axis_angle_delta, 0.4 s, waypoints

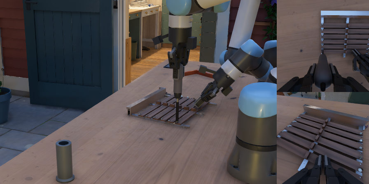R 308 1 38, 62 17 -76, 26 -97 -1, 6. L 349 183 195, -1 -1 -100, -14 -99 1, 34. Camera 13 1418 513, 35 -89 -29, -93 -37 1

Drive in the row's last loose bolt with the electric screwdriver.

right position: 0.0 0.0 -0.6; rotation: -0.13 0.99 0.11 0.6; gripper: 0.8
left position: -0.3 -0.2 -0.1; rotation: 0.93 -0.36 -0.04 0.8; gripper: 2.4
